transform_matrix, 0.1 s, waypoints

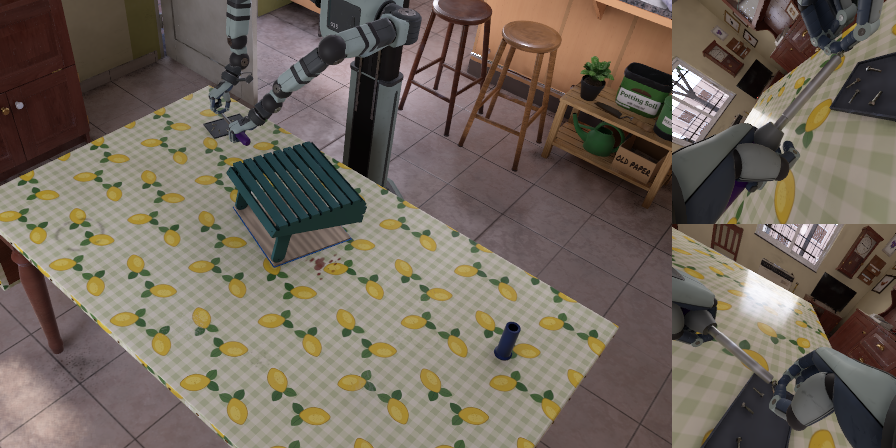R 516 -213 67, 15 30 -94, 93 -36 4, 0, tips 15 35 90, 16 45 91, 5 38 52, -8 36 47. L 574 -82 37, 18 -9 -98, -86 48 -20, 0, tips 30 -52 87, 16 -29 60, 5 -28 59, -7 -25 56. Base. Camera 1823 1338 1449, -58 -44 -69, -65 75 7
right matrix: 0.325 0.933 0.152 0.516 0.883 -0.357 0.303 -0.213 0.338 0.036 -0.941 0.067; gripper: 0.000; thumb: 0.015 0.035 0.090; index: 0.016 0.045 0.091; middle: 0.005 0.038 0.052; ring: -0.008 0.036 0.047
left matrix: -0.487 -0.855 0.177 0.574 -0.873 0.479 -0.089 -0.082 -0.009 -0.197 -0.980 0.037; gripper: 0.000; thumb: 0.030 -0.052 0.087; index: 0.016 -0.029 0.060; middle: 0.005 -0.028 0.059; ring: -0.007 -0.025 0.056
base: 0.000 0.000 0.000

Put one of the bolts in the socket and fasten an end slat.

right matrix: 0.325 0.933 0.153 0.516 0.883 -0.358 0.304 -0.212 0.338 0.036 -0.940 0.067; thumb: 0.017 0.049 0.082; index: 0.020 0.030 0.079; middle: 0.005 0.038 0.053
left matrix: -0.489 -0.851 0.190 0.573 -0.872 0.481 -0.094 -0.082 -0.012 -0.212 -0.977 0.039; thumb: 0.029 -0.054 0.086; index: 0.016 -0.038 0.048; middle: 0.004 -0.037 0.048; ring: -0.008 -0.035 0.043
